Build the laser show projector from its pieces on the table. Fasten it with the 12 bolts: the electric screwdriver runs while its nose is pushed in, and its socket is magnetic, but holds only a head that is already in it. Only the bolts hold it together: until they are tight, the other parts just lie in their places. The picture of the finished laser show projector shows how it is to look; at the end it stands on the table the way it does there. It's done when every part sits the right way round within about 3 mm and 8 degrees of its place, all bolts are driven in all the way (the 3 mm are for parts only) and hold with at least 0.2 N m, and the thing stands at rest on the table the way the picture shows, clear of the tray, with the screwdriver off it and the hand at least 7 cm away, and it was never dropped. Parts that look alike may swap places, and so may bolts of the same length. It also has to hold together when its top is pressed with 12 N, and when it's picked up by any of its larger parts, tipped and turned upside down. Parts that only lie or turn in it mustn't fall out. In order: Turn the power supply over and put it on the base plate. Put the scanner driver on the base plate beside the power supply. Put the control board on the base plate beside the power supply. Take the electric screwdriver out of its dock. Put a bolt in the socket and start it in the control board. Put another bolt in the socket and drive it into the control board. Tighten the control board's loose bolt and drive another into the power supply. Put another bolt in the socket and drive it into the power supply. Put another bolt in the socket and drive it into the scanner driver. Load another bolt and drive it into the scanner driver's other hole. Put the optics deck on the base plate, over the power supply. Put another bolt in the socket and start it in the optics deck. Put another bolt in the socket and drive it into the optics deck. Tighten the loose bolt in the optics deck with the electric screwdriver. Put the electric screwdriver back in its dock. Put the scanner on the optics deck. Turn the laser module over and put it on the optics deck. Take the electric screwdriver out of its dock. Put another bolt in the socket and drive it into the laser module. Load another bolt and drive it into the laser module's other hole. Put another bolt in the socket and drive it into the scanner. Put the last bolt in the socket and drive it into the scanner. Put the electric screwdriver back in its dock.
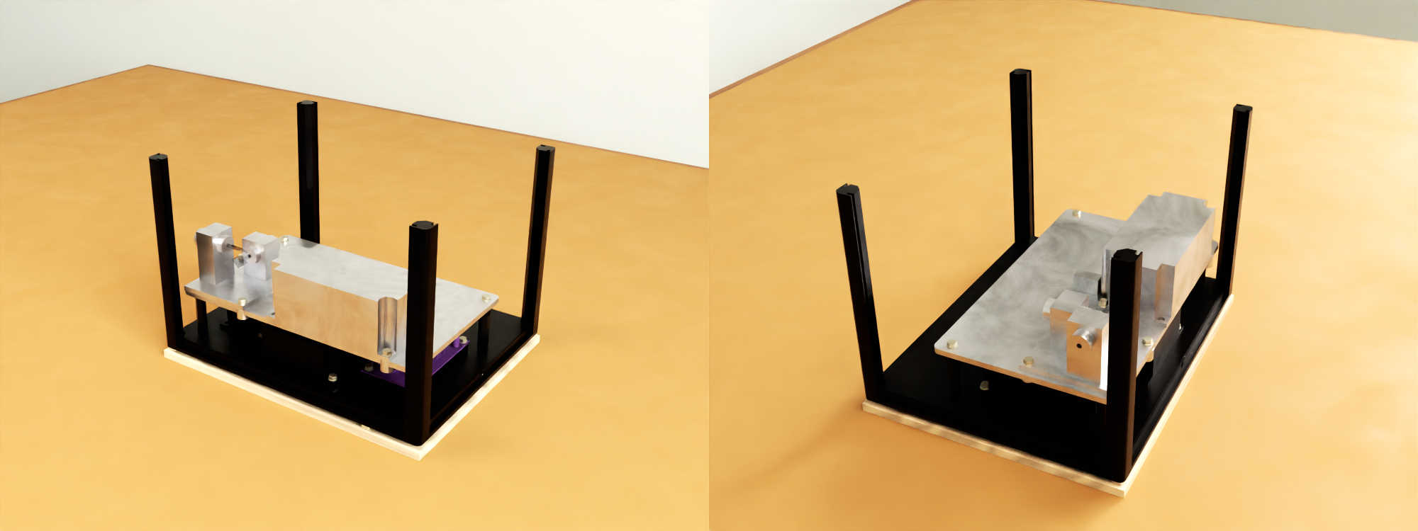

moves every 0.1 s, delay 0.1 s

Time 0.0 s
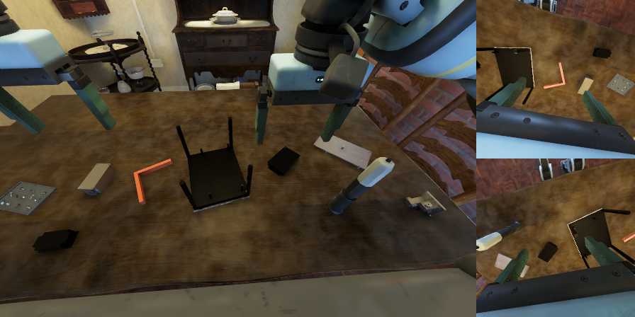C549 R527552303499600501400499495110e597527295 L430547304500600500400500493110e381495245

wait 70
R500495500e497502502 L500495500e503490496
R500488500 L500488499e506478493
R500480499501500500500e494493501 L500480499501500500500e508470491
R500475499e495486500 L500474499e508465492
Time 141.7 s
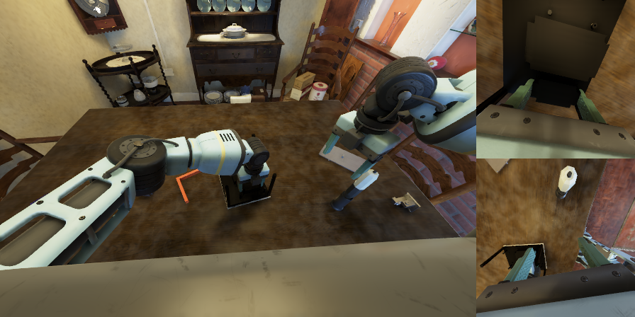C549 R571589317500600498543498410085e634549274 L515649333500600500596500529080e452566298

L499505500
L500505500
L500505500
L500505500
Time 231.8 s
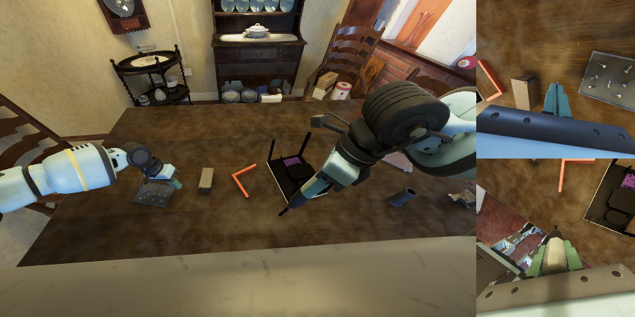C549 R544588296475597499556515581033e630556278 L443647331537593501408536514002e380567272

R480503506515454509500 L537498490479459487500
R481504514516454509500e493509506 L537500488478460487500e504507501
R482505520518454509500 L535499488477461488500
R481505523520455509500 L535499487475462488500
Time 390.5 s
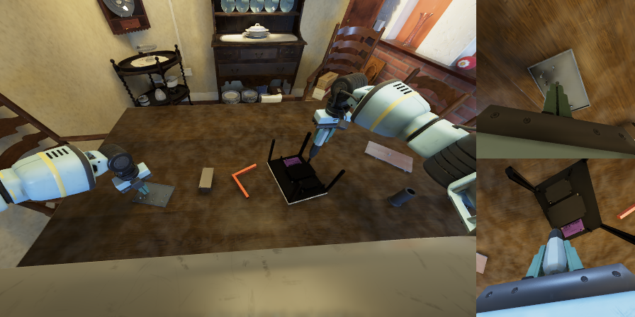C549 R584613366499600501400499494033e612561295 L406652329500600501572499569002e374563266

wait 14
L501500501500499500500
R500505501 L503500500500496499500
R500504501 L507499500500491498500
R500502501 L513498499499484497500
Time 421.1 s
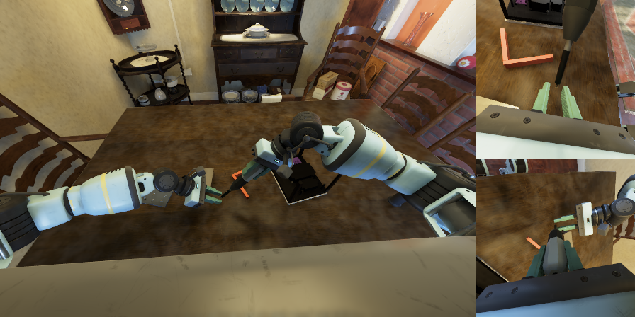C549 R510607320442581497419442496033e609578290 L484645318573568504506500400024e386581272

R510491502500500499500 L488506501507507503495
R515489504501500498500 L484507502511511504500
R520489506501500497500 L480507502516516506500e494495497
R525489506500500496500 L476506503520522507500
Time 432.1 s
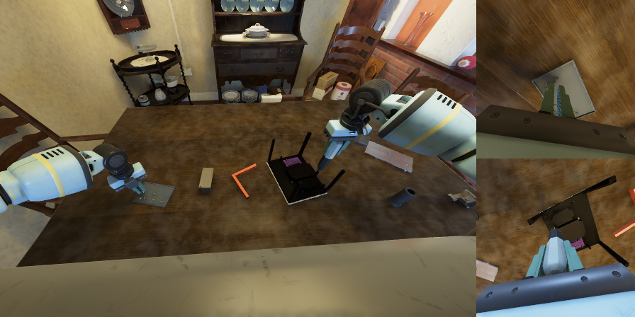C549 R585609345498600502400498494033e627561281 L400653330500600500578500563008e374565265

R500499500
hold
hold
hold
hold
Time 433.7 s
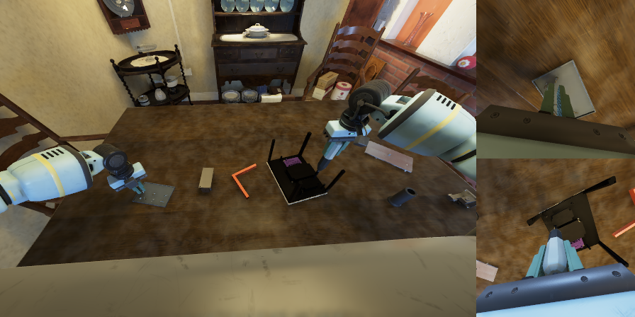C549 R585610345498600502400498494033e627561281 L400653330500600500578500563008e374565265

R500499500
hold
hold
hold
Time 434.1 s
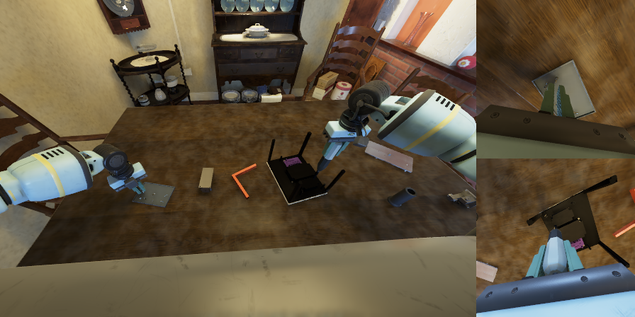C549 R585610345498600502400498494033e627561281 L400653330500600500578500563008e374565265

hold
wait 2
R499498500
R499497500
R499496499
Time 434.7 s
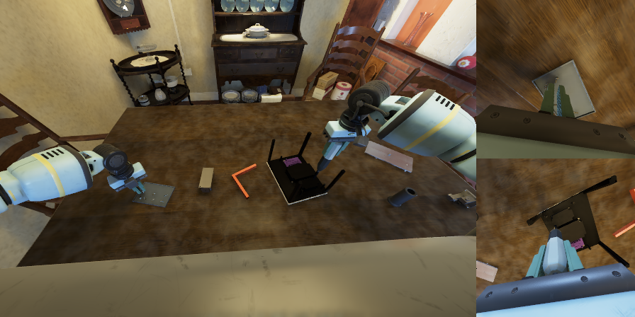C549 R585610345498600502400498494033e627561281 L400653330500600500578500563008e374565265

hold
R500498500
R500500501
R500502501
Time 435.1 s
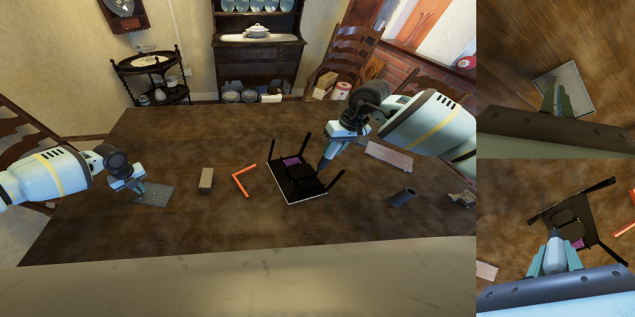C549 R585609345498600502400498494033e627561281 L400653330500600500578500563008e374565265

R500503500
R500499500
hold
hold
hold
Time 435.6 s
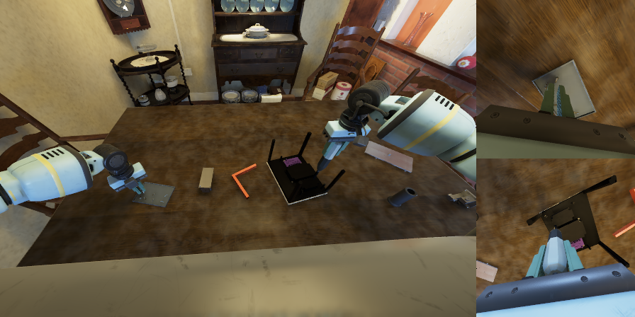C549 R585610345498600502400498494033e627561281 L401653330500600500578500563008e374565265

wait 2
R500498500
hold
R500497500
R500496500
R500496500
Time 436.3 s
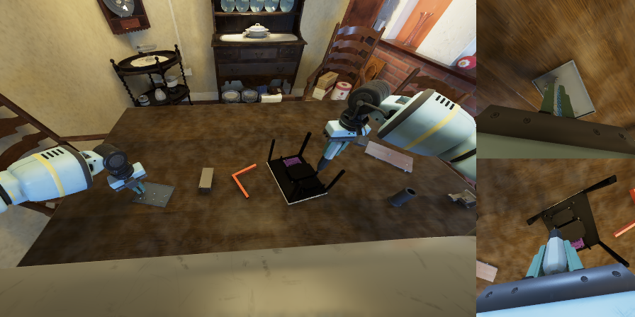C549 R585609345498600502400498494033e627561281 L400653330500600500578500563008e374565265

R500497499
R500499499
R501502499
R501504500
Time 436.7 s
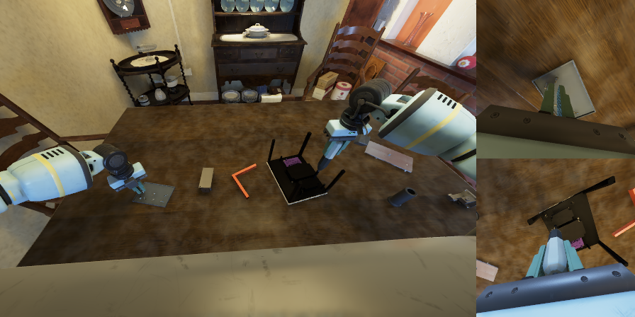C549 R585609345498600502400498494033e627561281 L400653330500600500578500563008e374565265

R500504500
R499504500
R499503499500500499500
R500502499
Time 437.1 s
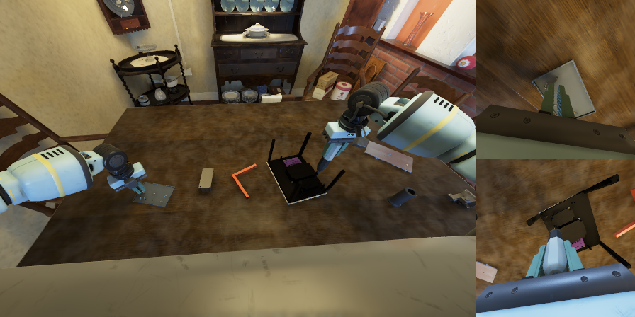C549 R585611345498600502400498494033e627562281 L400653330500600500578500563008e374565265

R500499500500500500500
hold
hold
hold
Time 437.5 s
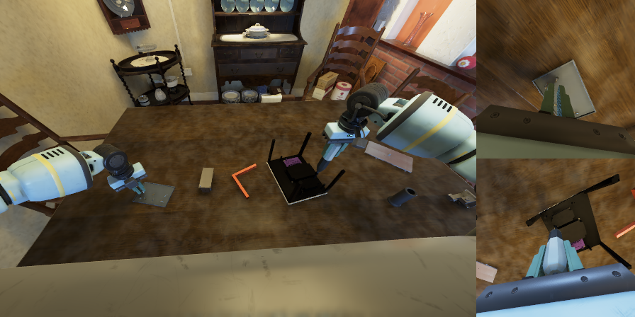C549 R585611345498600502400498494033e627562281 L400653330500600500578500563008e374565265

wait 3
R500502500
R500503500
R500504500
R500504500
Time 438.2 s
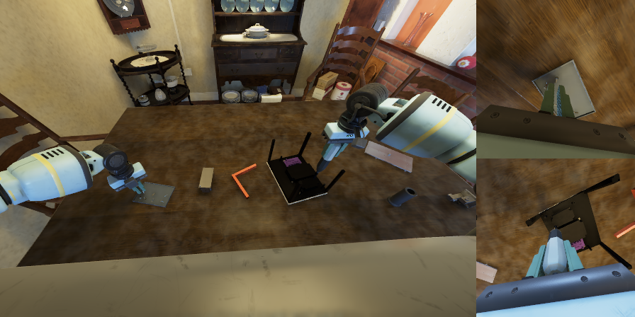C549 R585612345498600502400498494033e627562281 L400653331500600500578500563008e374565265

R500504500
R500504500
hold
hold
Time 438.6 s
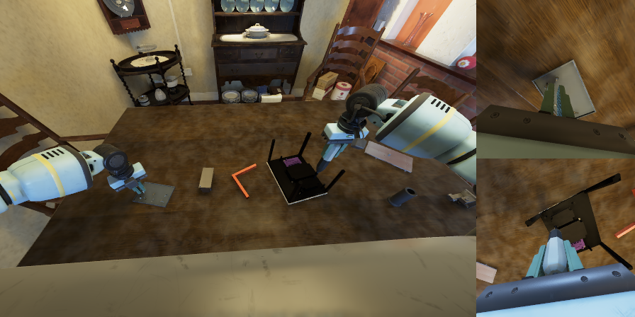C549 R585612345498600502400498494033e627562281 L401653331500600500578500563008e374565265

hold
hold
hold
R500504500 L500501500
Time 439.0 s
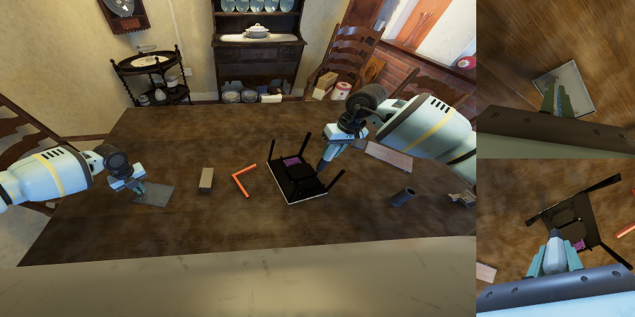C549 R585612345498600502400499494033e627562281 L401653330500600500578500563008e374565265

L500503500
R500505500 L500508500
L500511500500499500500
L500511500
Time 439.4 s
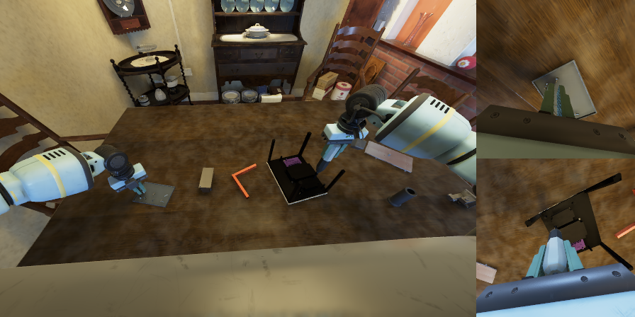C549 R585612345498600502400499494033e627562281 L401654330500600500578500563008e374566266

L501510501
R500504500 L501508501
R500505500 L500506500
L499503500
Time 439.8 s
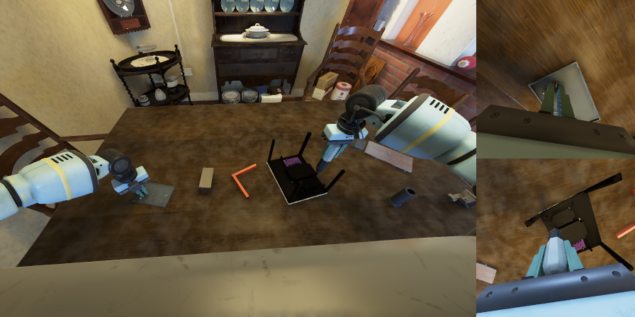C549 R585613345498600502400499494033e627562281 L401659330500600500577500564008e375568266

L499503500
hold
R500505500 L499504500500500500492
hold
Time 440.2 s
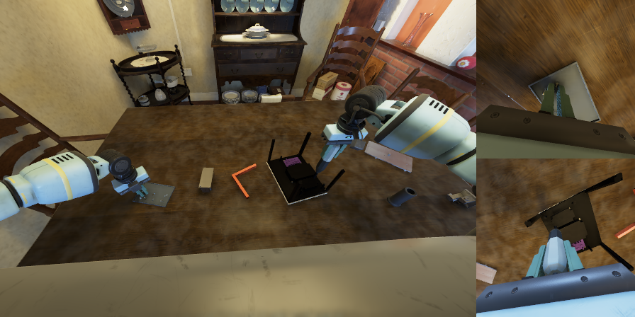C549 R585613346498600502400498494033e627563281 L401659331500600500577500564007e375568266

hold
hold
hold
hold
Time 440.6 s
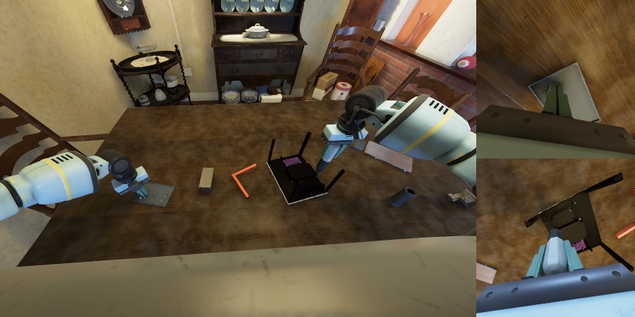C549 R585613345498600502400498494033e627563281 L400659331500600501577499564002e375568266

hold
hold
R500505500
L500503500
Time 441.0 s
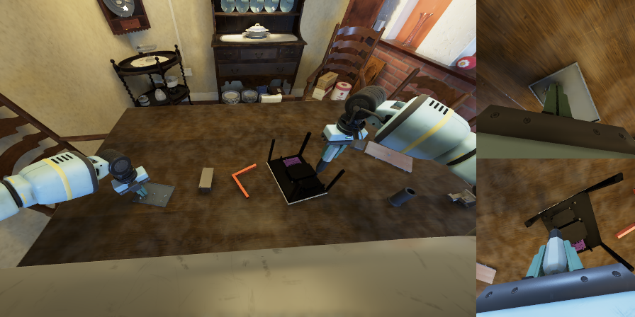C549 R585613345498600502400498494033e627563281 L400659331500600501577499564002e375568266

L500501500
L500497501
L499490501
L500483502
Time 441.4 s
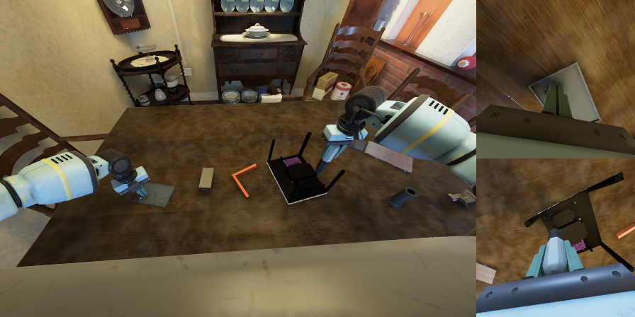C549 R585613345498600502400499494033e627563281 L401659330500600500577500564002e375568266

L500484502
L501489500
R500505500 L501495499
R500506500 L501498500
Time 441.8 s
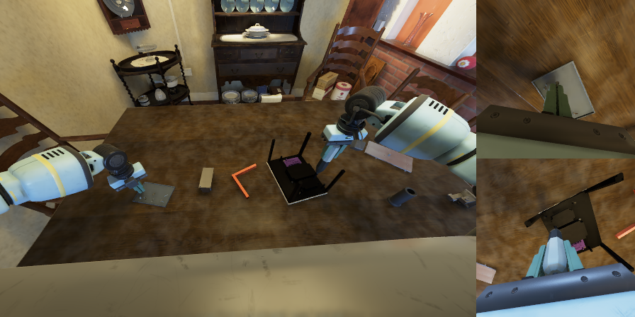C549 R585613345498600502400499494033e627563281 L400652331500600501577500564002e374565265

hold
L500500501
hold
hold
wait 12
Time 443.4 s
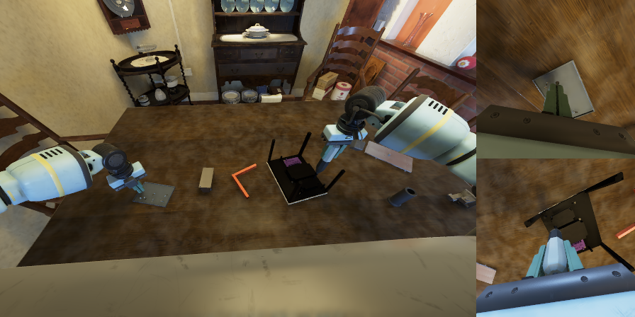C549 R585613345499600502400499494033e627563281 L400652331500600501577500564002e374565265

hold
hold
hold
R500505500 L503500501500497500500
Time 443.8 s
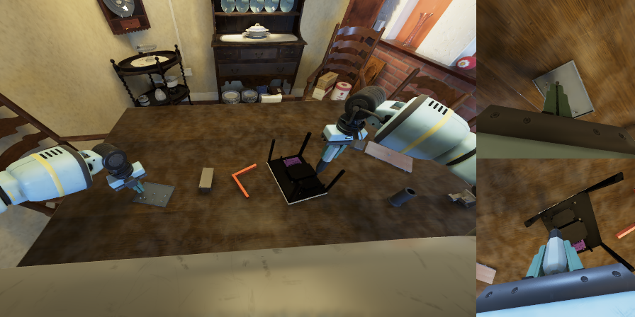C549 R585613345499600502400499494033e627563281 L400652331500600501577500564002e374565265

R500504500 L507499500500493499500
R500503500 L513499500499486497500
R500501500 L517499500499479496500
R500498500 L523498500499472494500e502500503
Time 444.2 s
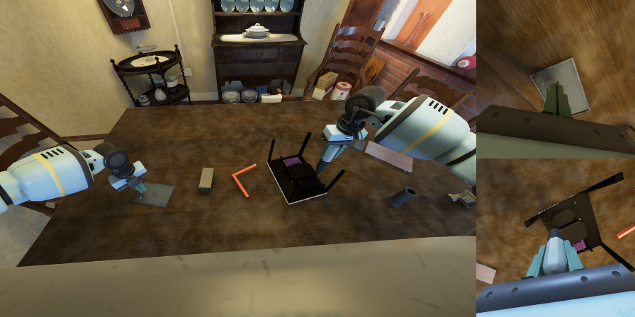C549 R585613345499600502400499494033e627563281 L403651331502600500569498572002e374565265

R500494500 L529496499498465493500
R501489500 L533495499496458492500
R501482500 L536496498494454490500
R501479499 L536497498493452490500e504505503
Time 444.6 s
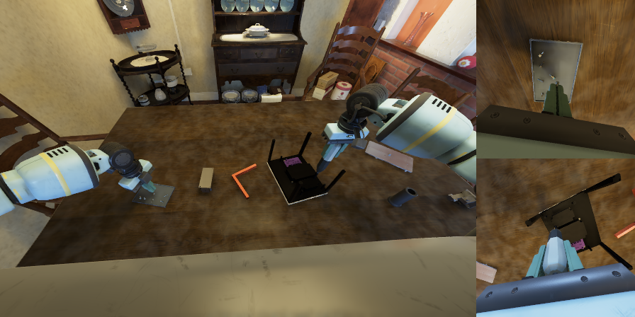C549 R585611345498600502400498494033e627562280 L415650331512599501524497597002e375566266

R499479500 L535497499491451490500
R496478500500500501500 L534496499488452490500
R492479497499500502500 L534496498487453489500
R486481494499500504500 L534496497486453489500e504504503
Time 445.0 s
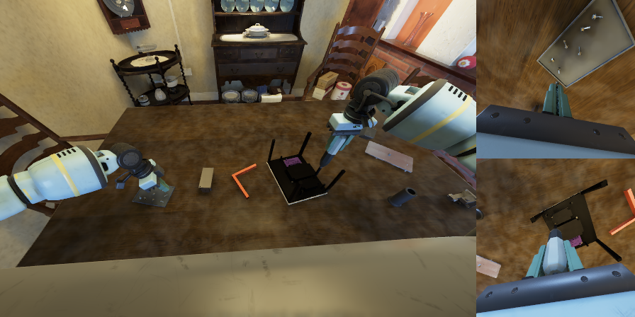C549 R584602345498600502400498494033e627559281 L430648330526597501454511588002e377569267

R480485493500500505500 L533497496484453489500
R473489492500500506500 L532498497482454490500
R468493491499500508500 L532498496480455489500
R465495489499500509500 L532498495479456489500
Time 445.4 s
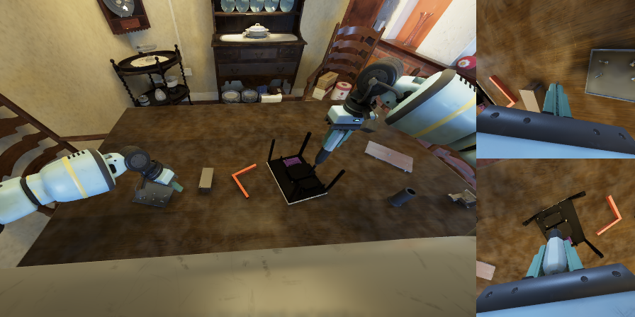C549 R576595342491600501401491495033e626558283 L444647329540592502413537533002e379572269

R464497487499500510500 L532499493477456489500e504506502
R463497486500500510500 L532499492476457489500
R464498485500500510500 L531499491475459489500
R464498485499500510500 L532499490473459489500
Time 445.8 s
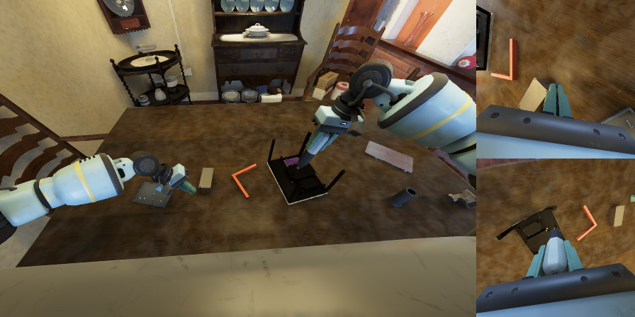C549 R560594337477597500403477495033e624560284 L458646326553585503422550461002e381575269

R465500485499500510500 L534499490471460489500
R465501486499500510500 L534499490472464489500e508507503
R465500487499500510500 L532498490474468490500
R465499486499500510500 L526497492477474492500
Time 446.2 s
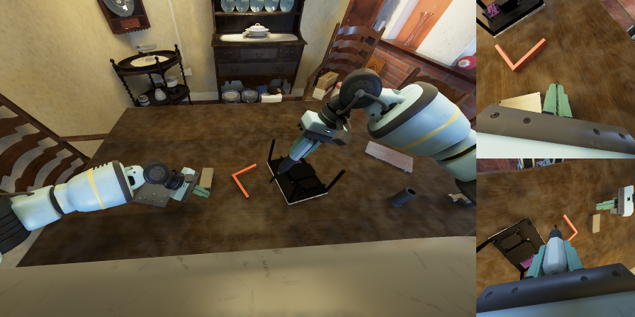C549 R545594330463593499407463495033e622564285 L473645321565576503469530410002e384579270

R463500485499500510500 L522499493481479493500
R463502487499500509500 L516498496487485495500
R465505489500500508500 L510499497491491497500
R469507490500500507500 L505500498495496498500
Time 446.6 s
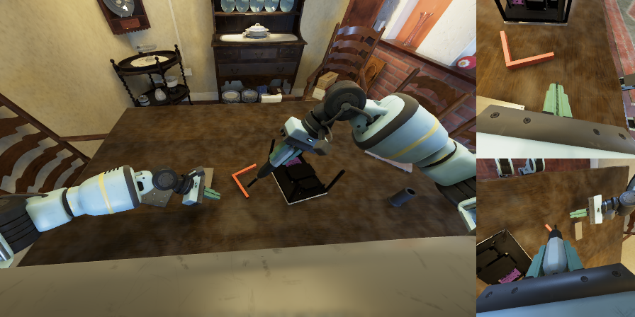C549 R529595325450587498414450496033e618569287 L483644319571570505502504400002e386582271

R474506491499500506500
R480506494499499504500
R486506496500499503500
R492505498
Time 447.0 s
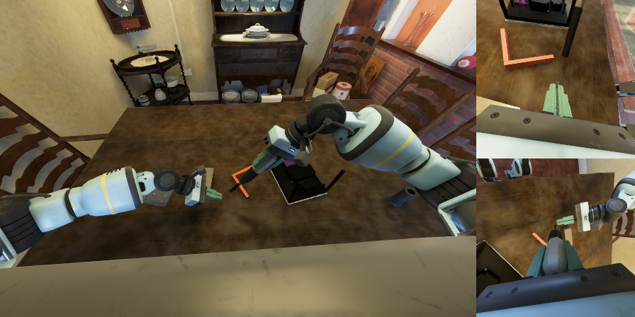C549 R517598321443582497418443496033e613574289 L485644318572569504506500400002e387582271

R496504499
hold
hold
hold
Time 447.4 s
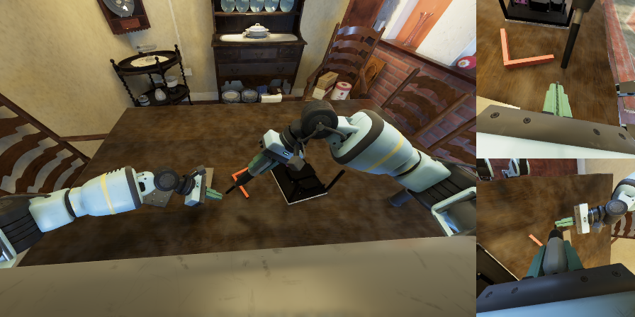C549 R514601320442582497419442496033e612576289 L485644318572569504506500400002e387582271

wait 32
R500500500
R498501500
R496504500
R493507500
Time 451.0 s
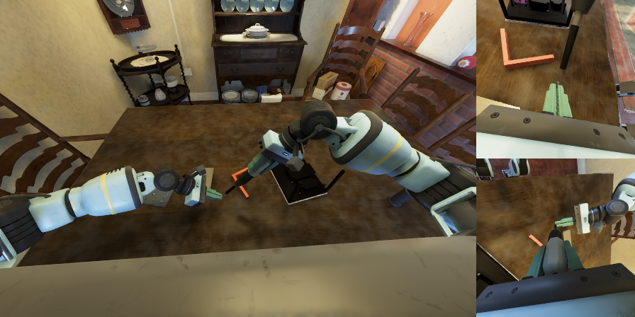C549 R514601321442582497419442496033e612576289 L485644318572569504506500400002e387582271

R492509500
R493508500
R495507500500501501500
R496505499 L500499500
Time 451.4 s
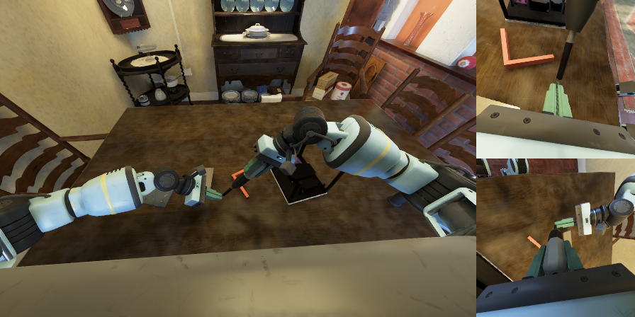C549 R511605321442582497419442496033e610578290 L485644318572569504506500400002e387582271

R497504499
R497504500
R497504500
R498503499
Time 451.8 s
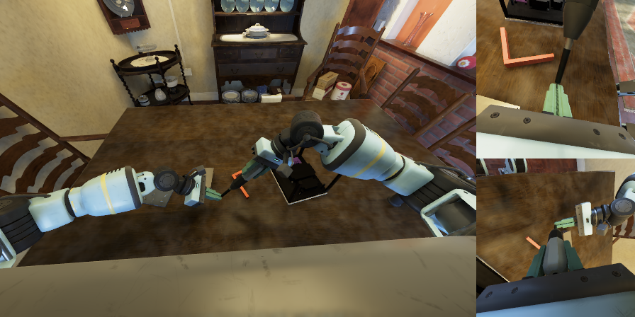C549 R510607321442581498419442496033e609579290 L484645318571570504506500400002e387582271

R498503499
R498504499
R497504500
R497504500
